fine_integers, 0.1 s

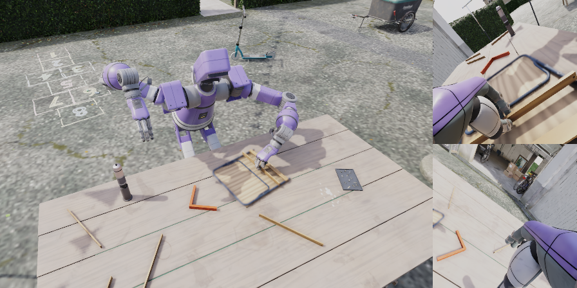R 369 -383 381, 0 0 -100, 100 0 0, 96, tips 15 -12 123, 21 106 124, 4 106 125, -13 107 122. L 480 144 35, 1 -10 -100, -17 98 -10, 0, tips 16 -41 123, 23 -57 125, 7 -57 125, -10 -43 56. Base. Camera 1318 -495 1063, -70 32 -64, 42 91 -1
36921,-38322,38087,22195,22208,6,9600,1496,-1195,12309,2111,10564,12424,395,10618,12530,-1254,10668,12163,47974,14351,3457,-2701,31205,-1526,35,1584,-4129,12290,2347,-5655,12486,666,-5674,12455,-1011,-4309,5556,0,0,0

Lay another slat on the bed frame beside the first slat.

36916,-38318,38090,22195,22209,6,9600,1493,-1193,12310,2112,10562,12425,393,10616,12531,-1256,10666,12164,47970,14356,3443,-2701,31204,-1527,0,1583,-4427,12143,2297,-5554,12435,615,-5524,12404,-1007,-4228,5622,2,-1,0
